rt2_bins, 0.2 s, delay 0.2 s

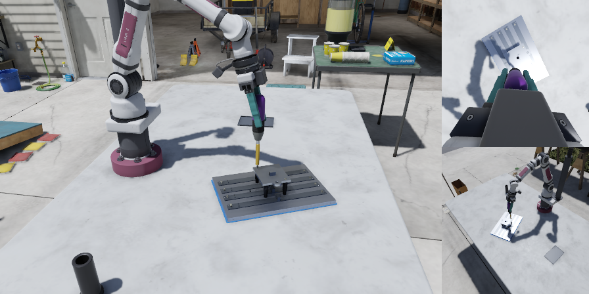R 423 -74 983, 26 -4 -96, -16 -99 0, 34. Camera 501 -946 1355, -19 87 -46, 98 20 -3

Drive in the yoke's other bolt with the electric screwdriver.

0 129 128 126 128 128 128 180
